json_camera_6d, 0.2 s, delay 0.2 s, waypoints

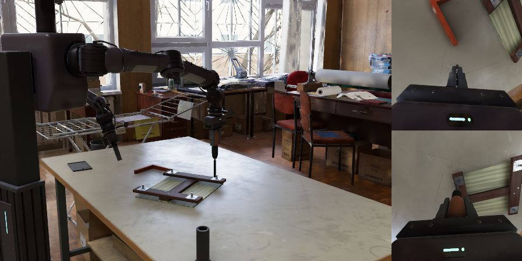R 87 52 1920, 1 98 21, -58 18 -80, 34. L -372 133 2092, 35 94 -4, 23 -13 -96, 2. Base. Camera 651, 0 -98 -21
{"right": {"position": [0.087, 0.052, 1.920], "rotation": [0.815, 0.118, -0.567, -0.579, 0.178, -0.795], "gripper": 0.034}, "left": {"position": [-0.372, 0.133, 2.092], "rotation": [0.907, -0.331, 0.262, 0.232, -0.127, -0.964], "gripper": 0.002}, "base": [0.000, 0.000, 0.000]}

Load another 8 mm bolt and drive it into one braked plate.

{"right": {"position": [0.087, 0.058, 1.922], "rotation": [0.818, 0.120, -0.562, -0.575, 0.176, -0.799], "gripper": 0.001}, "left": {"position": [-0.322, 0.130, 2.060], "rotation": [0.819, -0.411, -0.401, -0.401, 0.092, -0.912], "gripper": 0.000}, "base": [0.000, 0.000, 0.000]}
